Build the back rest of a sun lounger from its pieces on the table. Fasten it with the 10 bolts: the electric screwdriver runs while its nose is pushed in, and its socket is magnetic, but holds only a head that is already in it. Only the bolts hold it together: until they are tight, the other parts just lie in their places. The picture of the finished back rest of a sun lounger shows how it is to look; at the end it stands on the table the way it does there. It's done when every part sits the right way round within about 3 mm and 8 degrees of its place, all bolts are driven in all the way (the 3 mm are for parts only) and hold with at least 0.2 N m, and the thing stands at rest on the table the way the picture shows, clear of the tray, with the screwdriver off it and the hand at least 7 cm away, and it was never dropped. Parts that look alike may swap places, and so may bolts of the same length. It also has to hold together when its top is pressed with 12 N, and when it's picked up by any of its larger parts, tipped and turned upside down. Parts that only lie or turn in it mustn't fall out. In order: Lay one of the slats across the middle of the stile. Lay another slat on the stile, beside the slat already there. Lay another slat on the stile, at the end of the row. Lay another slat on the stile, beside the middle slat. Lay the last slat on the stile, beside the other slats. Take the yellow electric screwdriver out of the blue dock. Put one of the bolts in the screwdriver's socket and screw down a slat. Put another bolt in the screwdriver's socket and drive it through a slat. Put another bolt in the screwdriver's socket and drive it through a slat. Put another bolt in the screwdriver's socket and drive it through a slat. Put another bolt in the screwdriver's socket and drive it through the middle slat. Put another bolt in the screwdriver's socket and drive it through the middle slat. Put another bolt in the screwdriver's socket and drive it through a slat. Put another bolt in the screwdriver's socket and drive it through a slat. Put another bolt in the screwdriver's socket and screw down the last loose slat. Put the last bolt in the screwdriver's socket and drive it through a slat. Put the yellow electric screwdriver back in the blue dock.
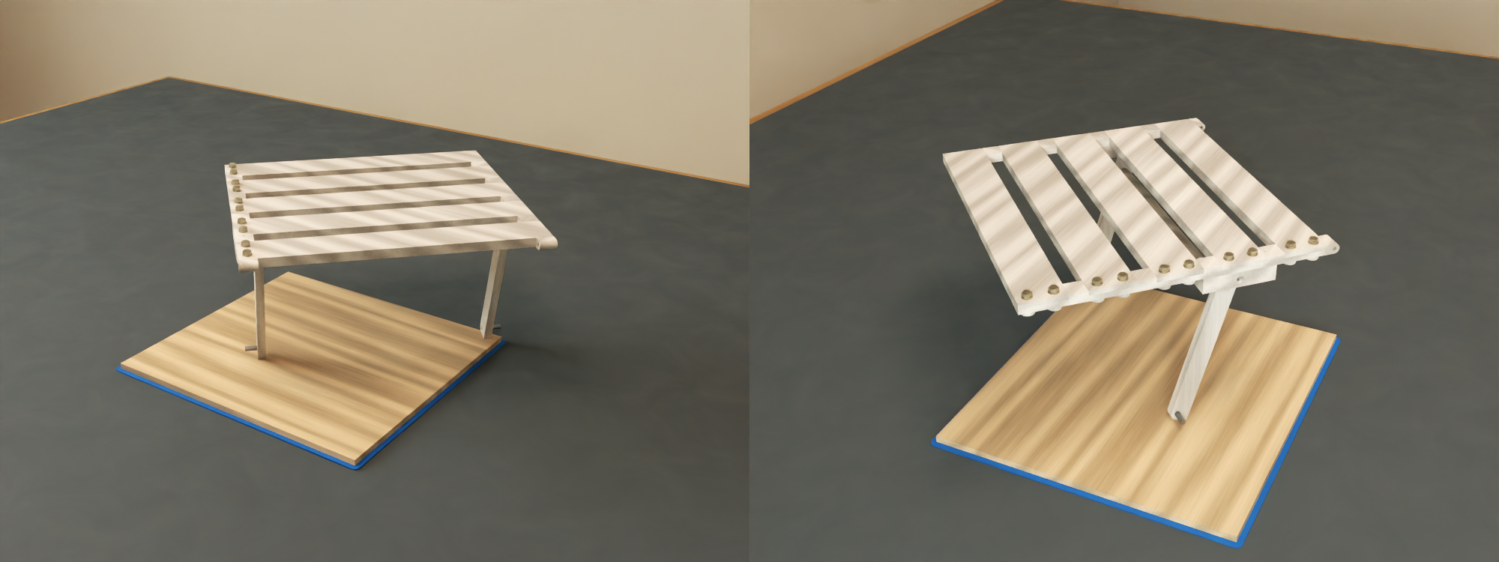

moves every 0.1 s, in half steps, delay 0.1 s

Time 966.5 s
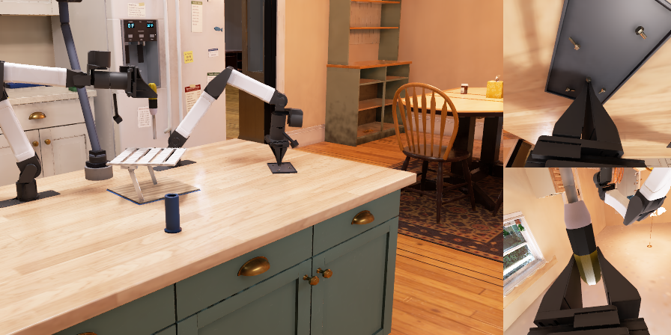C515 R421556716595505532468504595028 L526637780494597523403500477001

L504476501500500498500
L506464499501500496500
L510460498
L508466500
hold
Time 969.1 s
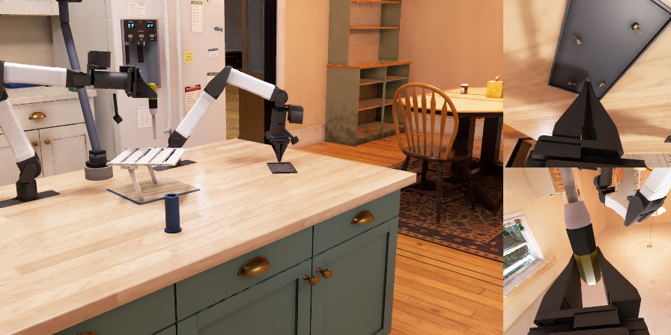C515 R421556716595505532468504595028 L526633780493597523403499477001

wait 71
R504454501 L502484500499500496500
R510446508506496482500 L487484495494502499500
R518436518508488480500 L466482487489506505500
R529428537507476478500 L443478474480512511500
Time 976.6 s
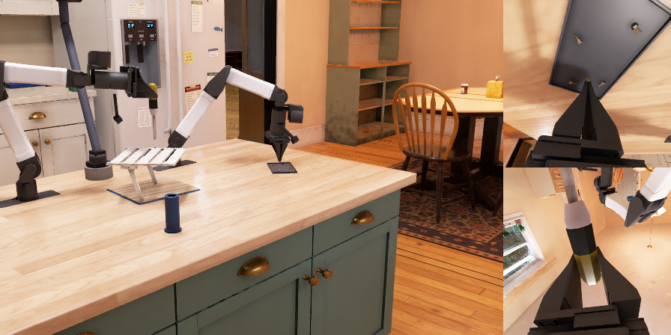C515 R422556716595505532468504595028 L526632780494597523403500477001

R542426548507468476500 L426470463472518512500
R551436552505460476500 L414466454464522512500
R553452552501458475500 L407466449460524513500
R553468543497456478500 L402468446458526514500
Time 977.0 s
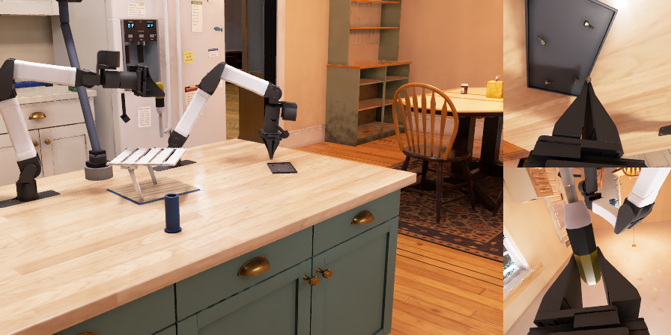C515 R427555724588504548452503587028 L516629774489599509401491487001

R550478538497458478500 L400472447458528514500
R541478526497466478500 L398474447456528514500
R530472516499476478500 L396476446456528514500
R518460508 L393476444456528514500
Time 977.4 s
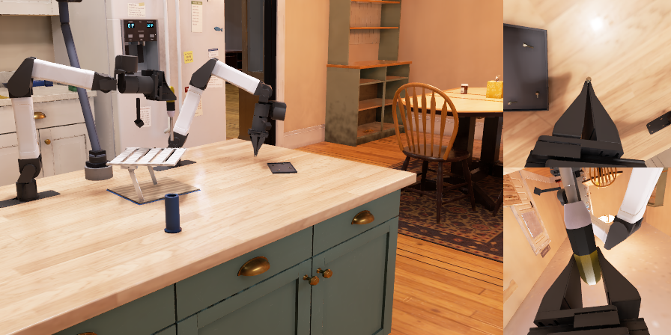C515 R435560731573505568432506573028 L500624764481597487402482506001

L394476446456526514500
L396478446456526514500
R508442498503498479500 L397478445456526512500
L394478446456528512500
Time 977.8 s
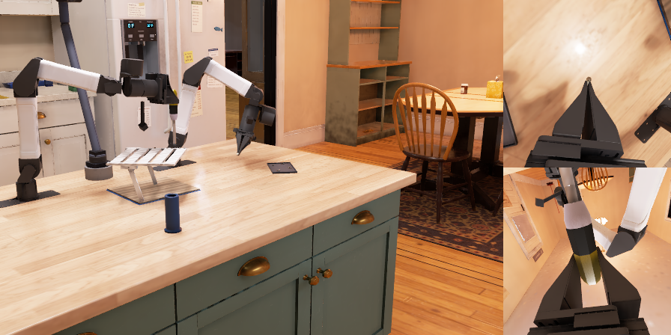C515 R436563732570506571428507569028 L483621755470589467406478526001

L392476448456528512500
L392478446456528512500
L396480448455526510500
L396480448455526510500
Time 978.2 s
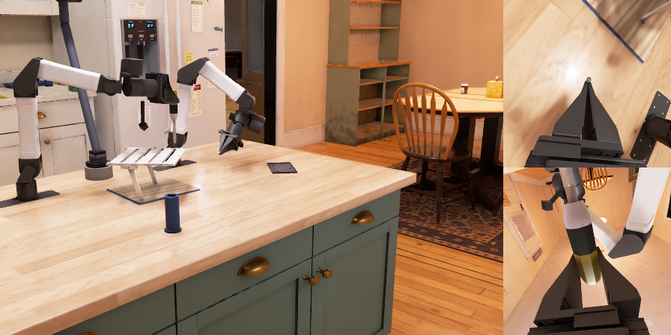C515 R436562732569505572428507569028 L464618745456574449414482548001

L396482450455526510500
L395480452456526512500
L397480453456526514500
L400480455456526514500
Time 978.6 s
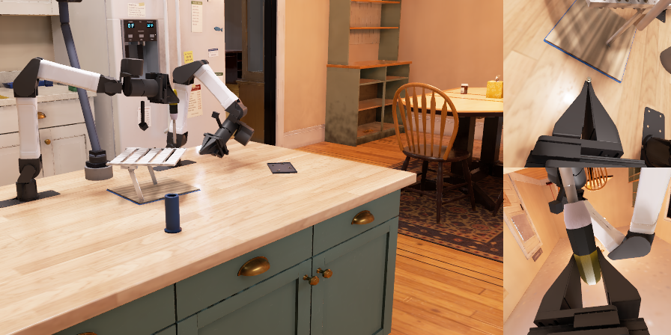C515 R436562732569505572428507569028 L449616737444559441422489562001

L407480459458524514500
L426484472468520513500
L447490483477514509500
L469494491487508505500
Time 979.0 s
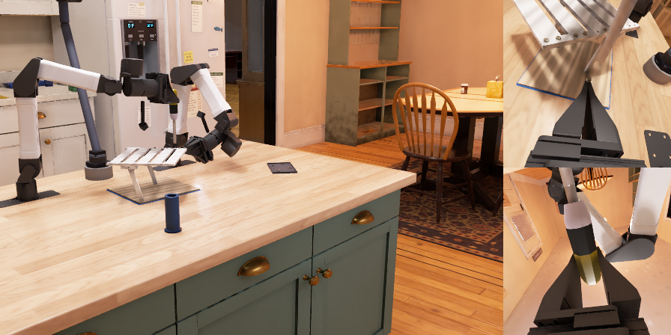C515 R436562732569505572428507569028 L433612730432540438433500574001

L483498496493504504500
hold
hold
hold
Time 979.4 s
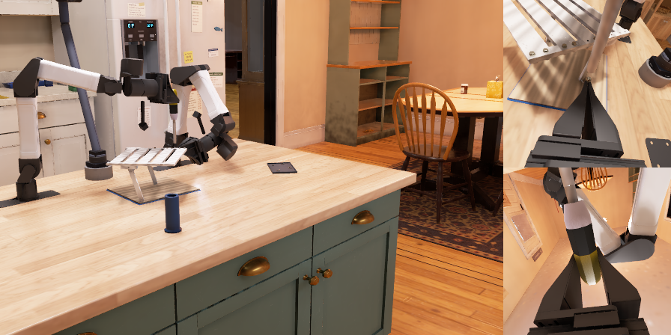C515 R436562732569505572428507569028 L430611729429535439435503576001

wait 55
L498498498
L503492497496500499500
L507484496495498497500
L511478495495498497500
L511474495
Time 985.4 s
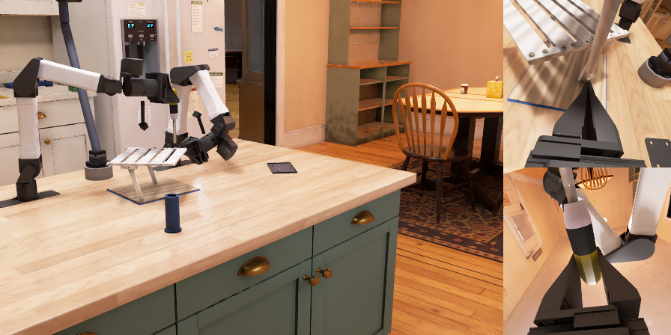C515 R436562732569505572428507569028 L430610729430535438435504576001

R505448503 L509476496495498497500
L507480496
R506456501502498483500 L505484497
R506464501503498485500 L503484497496498501500
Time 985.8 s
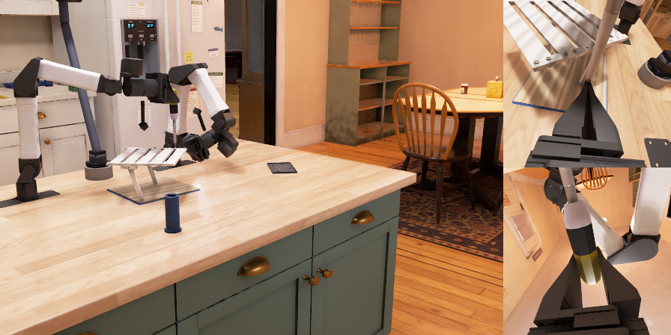C515 R436562732569505572428507569028 L431608729430535438435505576001

R507470503502496489500 L503484495
R506478501500496492500 L503484495497496503500
R506482499501492494500
R503486497499492494500 L503484495
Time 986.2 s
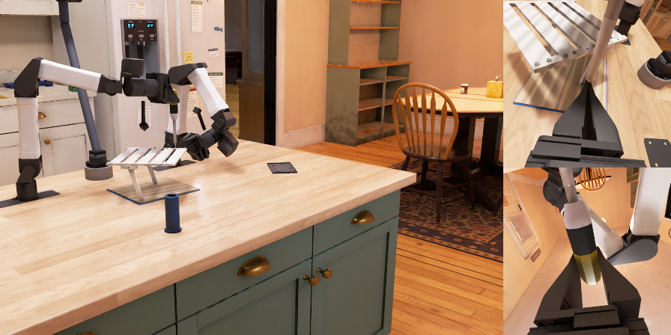C515 R436562732568505573427507568028 L431608729430535438435505576001

R500480500501496494500
R497474503503502493500
R496472501505504493500
hold
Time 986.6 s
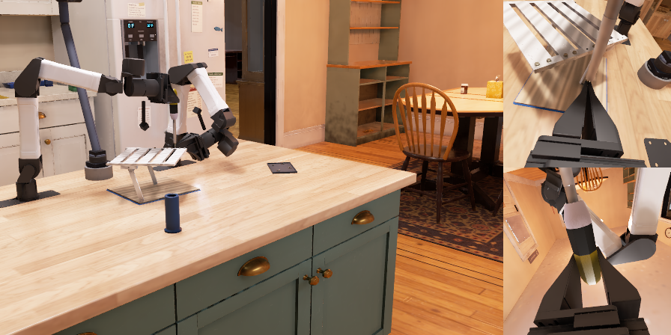C515 R436562732567505574425507566028 L431608729430535438435505576001

hold
R494474501
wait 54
L500486498
R496476499 L496486499499498504500
R496478499501500494500 L492488502
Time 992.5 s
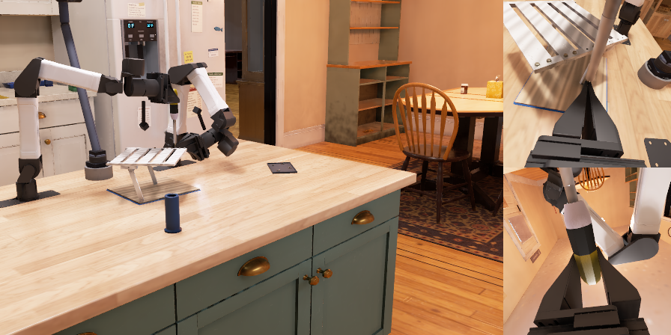C515 R436562732568505574426506567028 L430607729430535438435505576001

R496478501 L492488502499498506500
R496480501 L492488502
R497478503501500494500
L494488501
hold
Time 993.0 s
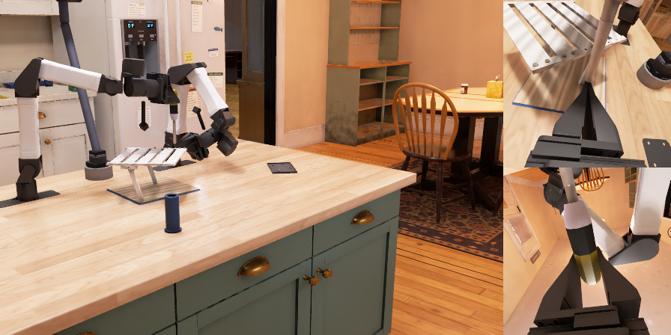C515 R436563732567506574426506567028 L430607729430535438436505576001

hold
hold
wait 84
L496488499499498504515
L496488499499498504511
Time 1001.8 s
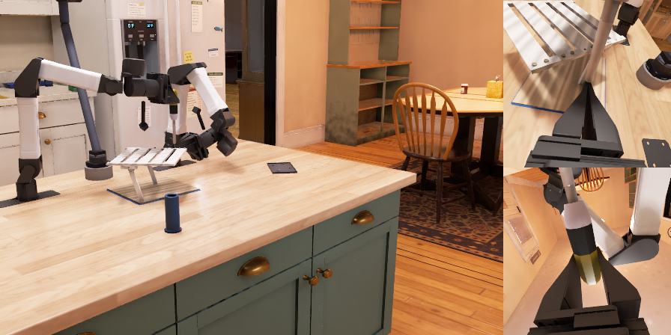C515 R436563732567506574426505567028 L430607729429535438436504576004

R500470500502500489500 L498492500498498502500
R502460500503500487500 L502496502500498502500
R502448500505500485500 L507498505
R500430500504500481500 L514498509502500500500
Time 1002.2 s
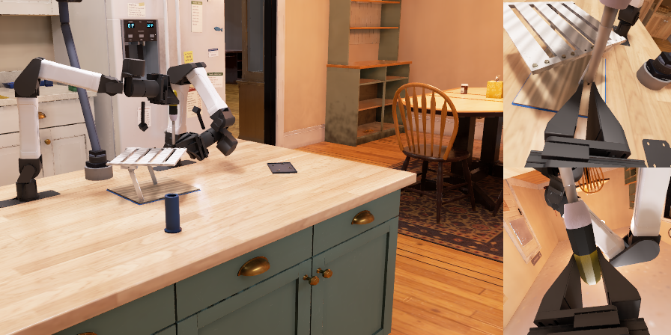C515 R436563732567507574426505567028 L430607729430535438435505576012

R496420499506504480500 L522490507507504494500
R488420494506510482500 L526480498511508487500
R478420486509522486500 L526468480519510477500
R467416479511532483500 L523458458525508464500
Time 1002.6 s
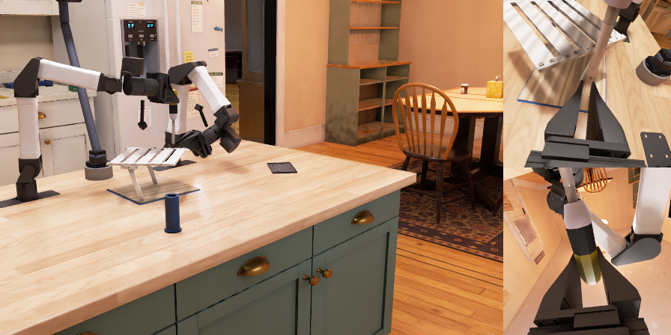C515 R436562731570508571429504570028 L433605730429540441437504578012

R458420468511540483500 L520458436529508457500
R458434458509544484500 L521472421533506454500
R462448449507544486500 L520494416534504458500
R463460443505544487500 L516510418530502458500
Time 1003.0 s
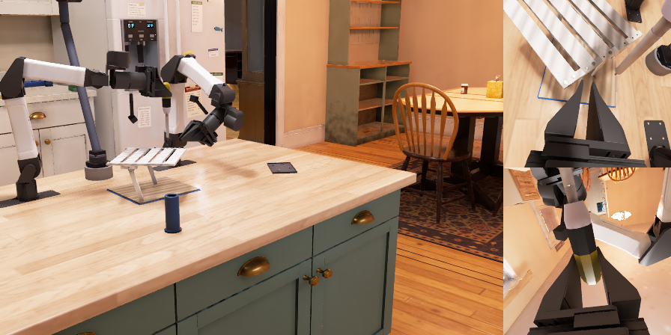C515 R430556725585505553447504585028 L437600719439565455442503582012

R468466448505538487500 L510524436524500468494
R473464461505528487500 L503536460518500480500
R480462476505518485500 L500536482514500491500
R487456489505508485500 L500530492
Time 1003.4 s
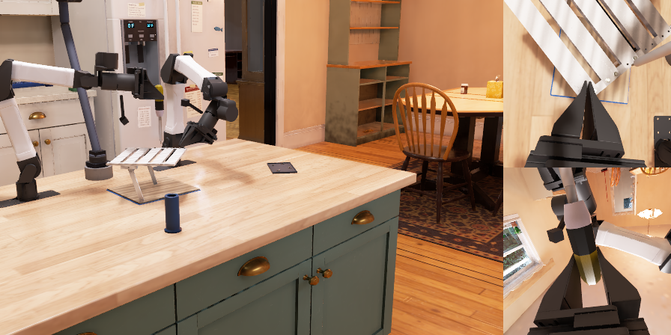C515 R426557717594506534466505594028 L438604710451580465443501582003

L501528496
L500532498507502494500
L502534500509502494500
L505534503510502492500
L505532505512502489500
L505532505
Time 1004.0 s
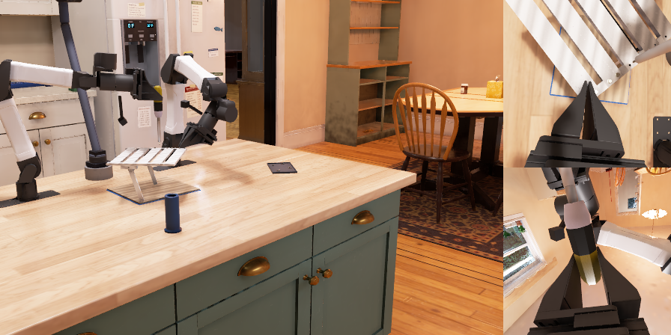C515 R426558716595506532468505595028 L438604710452581466442500582003

L506532507512502489500
hold
hold
hold
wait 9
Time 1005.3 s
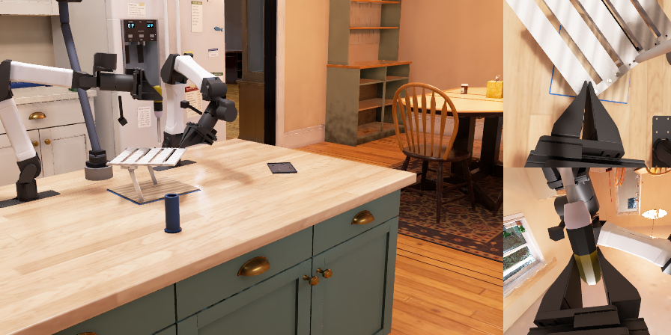C515 R425558716595506532468505595028 L438605710452581466442500582003

hold
hold
hold
hold
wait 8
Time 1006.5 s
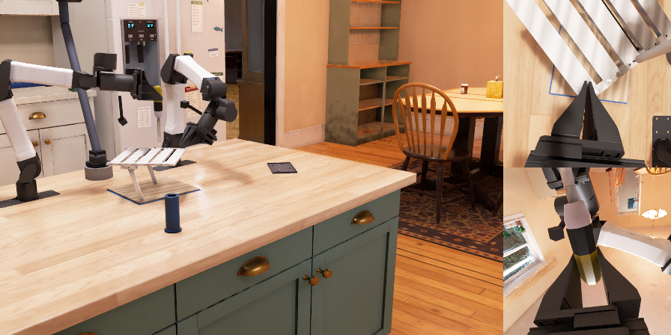C515 R425558716595506532468505595028 L438605710452581467442500582003

hold
hold
hold
hold
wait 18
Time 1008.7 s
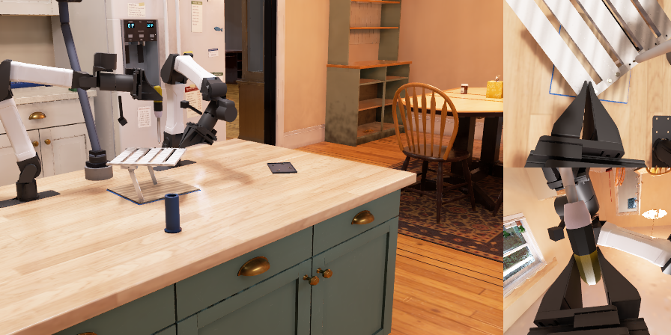C515 R425558716595506532468505595028 L438605710452581467442500582003

hold
hold
hold
hold
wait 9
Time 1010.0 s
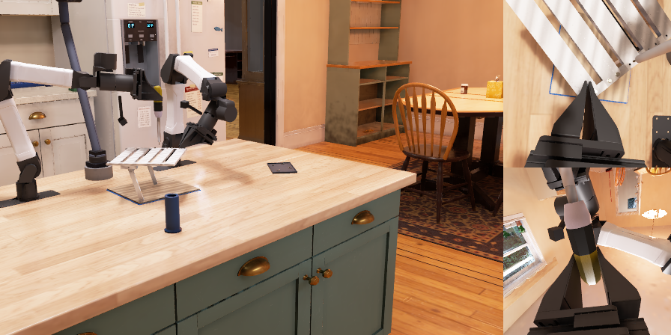C515 R425558716595506532468505595028 L438605710452581467442500582003

hold
hold
hold
hold
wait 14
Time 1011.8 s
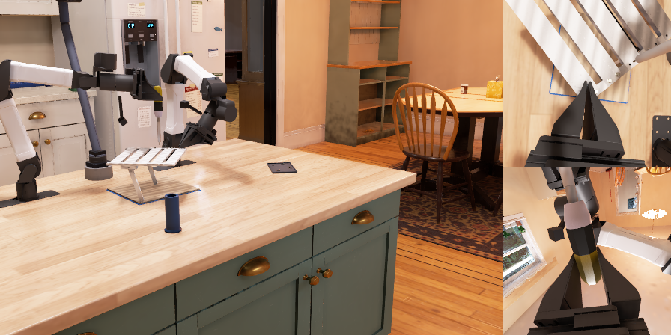C515 R425558716595506532468505595028 L438605710452581467442500582003

hold
hold
hold
L505530505
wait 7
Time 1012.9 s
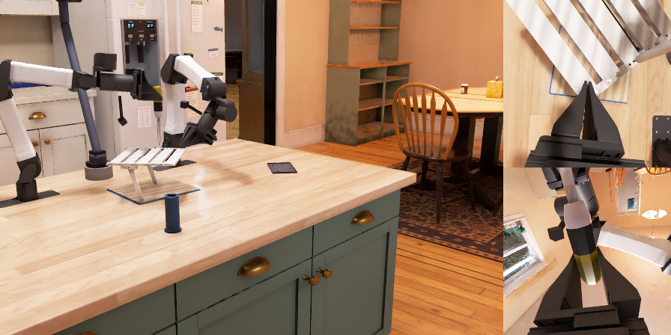C515 R425558716595506532468505595028 L438605710452581467442500582003

hold
hold
hold
hold
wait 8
